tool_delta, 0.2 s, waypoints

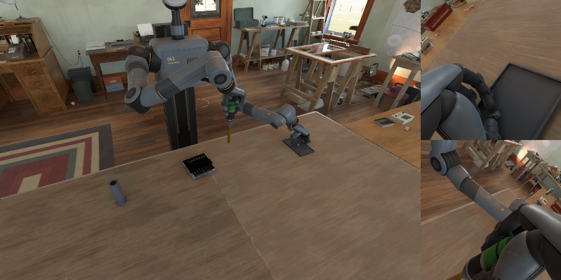R 84 425 766, 0 100 0, 71 0 70, 27, tips 17 16 124, 25 60 125, 6 59 125, -14 43 56. L 482 720 904, -1 100 -1, -100 -1 1, 5, tips 17 -31 107, 25 -61 109, 6 -44 75, -13 -40 66. Base. Camera 722, -1 60 80, 100 2 0

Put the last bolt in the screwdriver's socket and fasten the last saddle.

R500500499500500500486t503531493i499485495m500486493r500500500 L500500500500500500495t500494500i500506500m500500500r500500500 B500500500
